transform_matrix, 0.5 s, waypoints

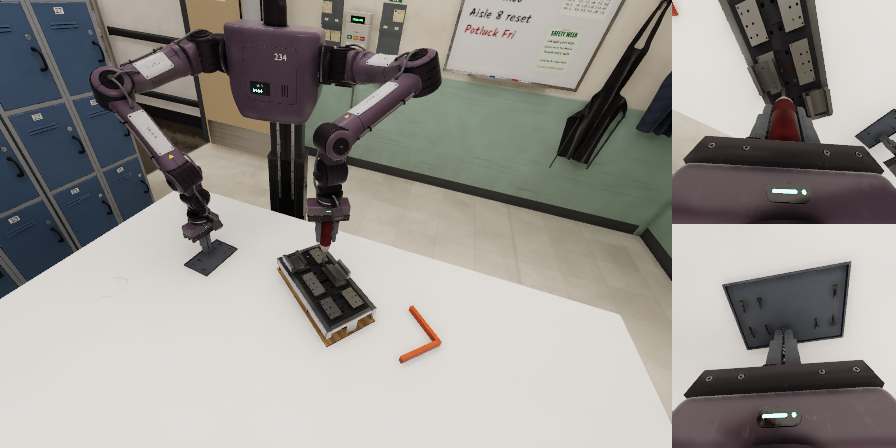R 402 -173 19, 0 -1 -100, 91 -41 0, 2. L 475 233 193, 1 0 -100, 24 -97 0, 33. Base. Camera 1137 272 753, -79 -2 -61, -9 99 9
right matrix: 0.413 0.911 0.000 0.402 0.911 -0.413 -0.005 -0.173 -0.005 0.002 -1.000 0.019; gripper: 0.002
left matrix: 0.971 0.239 0.005 0.475 0.239 -0.971 0.004 0.233 0.006 -0.003 -1.000 0.193; gripper: 0.033
base: 0.000 0.000 0.000

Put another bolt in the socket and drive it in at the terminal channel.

right matrix: 0.413 0.911 0.002 0.402 0.911 -0.413 -0.005 -0.172 -0.004 0.004 -1.000 0.031; gripper: 0.000
left matrix: 0.968 0.252 0.001 0.474 0.252 -0.968 0.001 0.233 0.002 0.000 -1.000 0.192; gripper: 0.023
